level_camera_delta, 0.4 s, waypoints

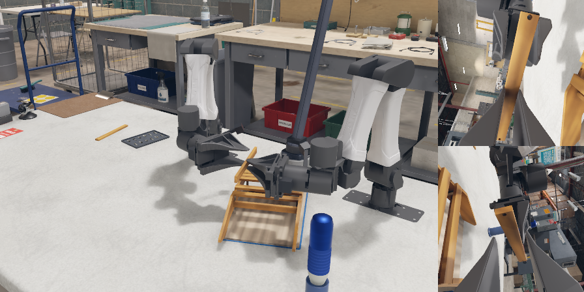R 57 463 1052, 65 1 -76, -2 -100 -2, 36. L 69 461 1000, -95 1 32, 1 100 1, 15. Camera 618, -1 38 92, 100 2 0

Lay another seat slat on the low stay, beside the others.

R500497489499500500501 L500500500500500500490
